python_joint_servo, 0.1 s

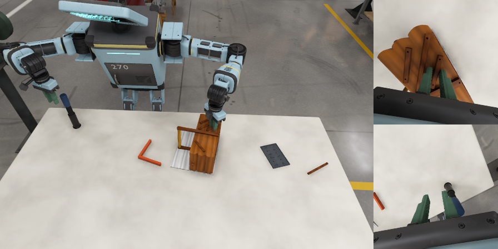R joints 117 66 -77 122 100 -103 77, 401 -309 1051, 0 0 -100, -34 -94 0, 27. L joints 101 83 -83 109 87 -86 150, 413 473 927, 0 0 -100, 82 57 0, 17. Torso joints 436. Base. Camera 1283 387 1823, -70 -4 -71, -5 100 0
right.servo_j([2.035, 1.156, -1.347, 2.133, 1.745, -1.790, 1.348])
right.gripper.move(0.027)
left.servo_j([1.764, 1.449, -1.447, 1.894, 1.525, -1.493, 2.625])
left.gripper.move(0.017)
torso.move(0.436)
base.move(0.000, 0.000, 0.000)

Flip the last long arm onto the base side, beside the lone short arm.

left.servo_j([1.765, 1.449, -1.446, 1.894, 1.526, -1.496, 2.625])
